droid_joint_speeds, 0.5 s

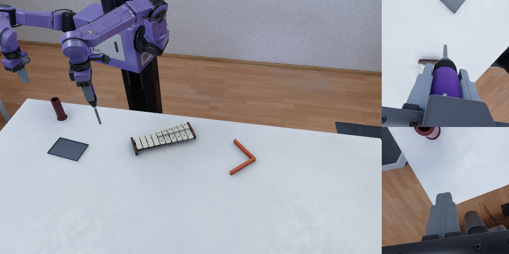R joints 116 51 82 106 68 121 -77, 469 -201 207, 0 0 -100, 100 0 0, 0. L joints 156 19 27 85 3 -99 -1, 518 207 292, 0 0 -100, -82 -58 0, 37. Torso joints 620. Base. Camera 1191 920 1040, -64 -28 -72, -40 92 -1

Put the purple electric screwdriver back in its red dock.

[-0.06, 0.01, -0.05, -0.09, -0.03, -0.08, -0.08, 1.00, -0.01, -0.08, 0.08, 0.01, 0.04, 0.01, 0.01, 0.71, 0.000, 0.000, 0.000, 0.000]
